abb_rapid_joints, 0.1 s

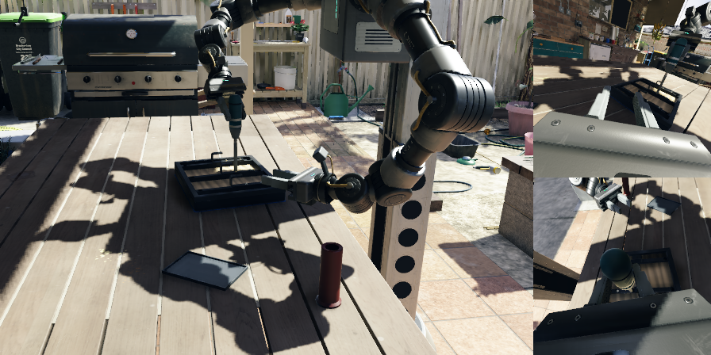R joints 76 23 -103 104 -34 12 -125, 396 36 213, -30 71 -64, 92 40 0, 36. L joints -22 60 -55 103 45 31 -140, 312 322 131, 81 -58 -2, -58 -81 1, 40. Torso joints 836. Base. Camera 407 1458 543, -7 -94 -34, -100 7 2
T_ROB_R: MoveAbsJ [75.9,23.3,-102.7,104.3,-34.0,12.4,-124.8], vmax, fine, tool0;
T_ROB_R: g_MoveTo 36.2;
T_ROB_L: MoveAbsJ [-21.7,60.4,-55.4,103.5,45.0,31.2,-140.3], vmax, fine, tool0;
T_ROB_L: g_MoveTo 40.5;
Set_torso [836.5];
Set_base [0.0,0.0,0.0];

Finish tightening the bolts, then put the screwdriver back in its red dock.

T_ROB_R: MoveAbsJ [76.0,23.7,-102.4,105.1,-33.9,11.5,-124.2], vmax, fine, tool0;
T_ROB_R: g_MoveTo 26.5;
T_ROB_L: MoveAbsJ [-21.7,60.4,-55.5,103.6,45.1,31.2,-140.4], vmax, fine, tool0;
Set_base [0.0,0.1,0.0];
